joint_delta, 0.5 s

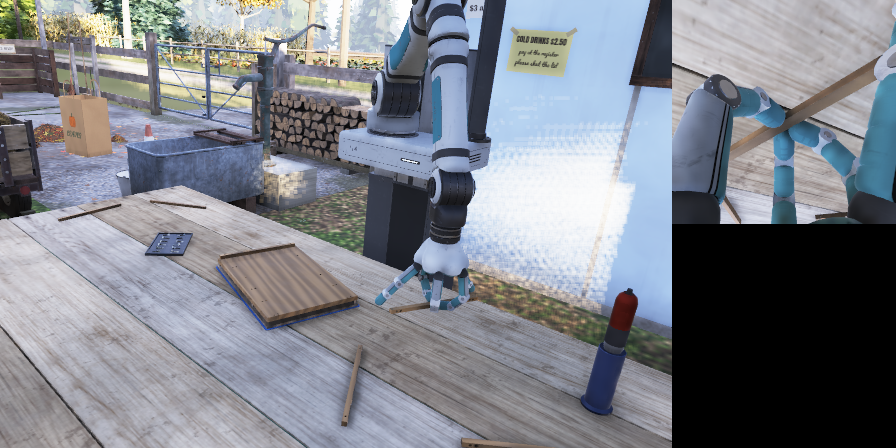R joints -48 44 111 1 25 -14, 378 362 807, 0 1 -100, 48 88 1, 9, tips 0 -13 132, 109 -35 133, 7 10 133, -7 10 132, -109 -36 133. Torso joints 716. Base. Camera 1182 763 1293, -72 -61 -34, -66 75 5

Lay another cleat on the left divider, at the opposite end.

R642448575498478313497t500501499i500500500m499499499r501499499l503501502 B500500500
